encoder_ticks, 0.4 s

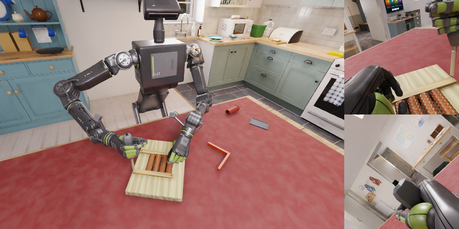R joints 20 72 -48 100 42 31 112, 494 -259 222, 26 96 8, 96 -26 8, 0, tips 15 51 123, 16 60 124, 6 43 78, -10 38 74, -22 36 71. L joints 39 1 -48 78 40 -49 22, 514 -163 79, -8 -51 -86, -84 50 -21, 3, tips 17 -34 107, 18 -60 108, 7 -43 75, -10 -40 66, -21 -39 59. Torso joints 403. Base. Camera 946 -368 681, -72 37 -58, 43 90 3
2280,2864,1502,3188,2522,2398,3323,0,15,51,123,16,60,124,6,43,78,-10,38,74,-22,36,71,2491,2056,1503,2935,2504,1495,2295,3,17,-34,107,18,-60,108,7,-43,75,-10,-40,66,-21,-39,59,403,0,0,2048

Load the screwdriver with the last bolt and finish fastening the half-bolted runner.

2283,2876,1497,3188,2507,2397,3319,0,16,66,116,18,48,119,6,42,73,-10,40,66,-21,39,60,2491,2056,1503,2936,2503,1494,2296,3,18,-33,107,18,-60,108,7,-43,75,-10,-40,66,-21,-39,59,403,0,0,2048
